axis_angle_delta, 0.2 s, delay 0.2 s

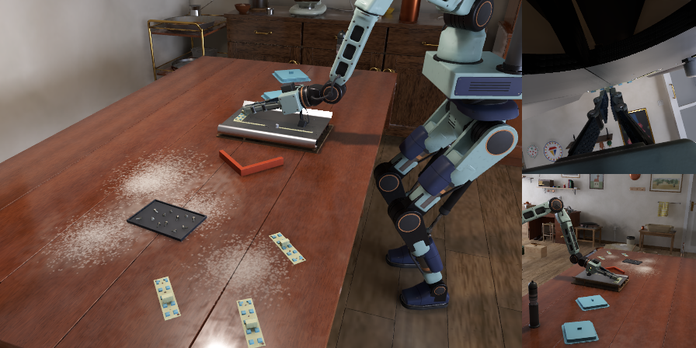R 698 90 58, 90 -31 -32, 33 95 0, 7. Base. Camera 632 1401 554, 2 -87 -49, -100 -2 0

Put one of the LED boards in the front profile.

position: 0.0 0.0 -0.3; rotation: -0.23 0.97 -0.04 0.4; gripper: 0.0
